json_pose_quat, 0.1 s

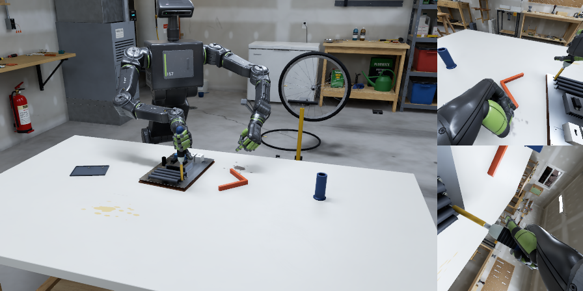R 727 -223 930, 61 -75 -26, 77 64 -4, 0, tips 65 96 78, 21 30 70, 5 29 61, -11 28 56, -27 37 70. L 638 96 857, -17 -61 -77, -98 15 10, 0, tips 21 -44 80, 17 -47 124, 6 -44 74, -10 -40 66, -22 -38 60. Base. Camera 2039 -587 1476, -86 36 -36, 39 92 0
{"right": {"position": [0.727, -0.223, 0.930], "rotation": [0.545, 0.325, 0.723, -0.275], "gripper": 0.000, "thumb": [0.065, 0.096, 0.078], "index": [0.021, 0.030, 0.070], "middle": [0.005, 0.029, 0.061], "ring": [-0.011, 0.028, 0.056], "little": [-0.027, 0.037, 0.070]}, "left": {"position": [0.638, 0.096, 0.857], "rotation": [0.286, 0.626, -0.702, 0.183], "gripper": 0.000, "thumb": [0.021, -0.044, 0.080], "index": [0.017, -0.047, 0.124], "middle": [0.006, -0.044, 0.074], "ring": [-0.010, -0.040, 0.066], "little": [-0.022, -0.038, 0.060]}, "base": [0.000, 0.000, 0.000]}

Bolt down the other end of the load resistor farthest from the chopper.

{"right": {"position": [0.726, -0.223, 0.931], "rotation": [0.543, 0.326, 0.724, -0.274], "thumb": [0.064, 0.096, 0.080], "index": [0.021, 0.030, 0.067], "middle": [0.005, 0.031, 0.059], "ring": [-0.011, 0.029, 0.053], "little": [-0.027, 0.038, 0.067]}, "left": {"rotation": [0.285, 0.626, -0.702, 0.183], "thumb": [0.022, -0.044, 0.080], "middle": [0.006, -0.043, 0.075], "ring": [-0.010, -0.040, 0.065]}}
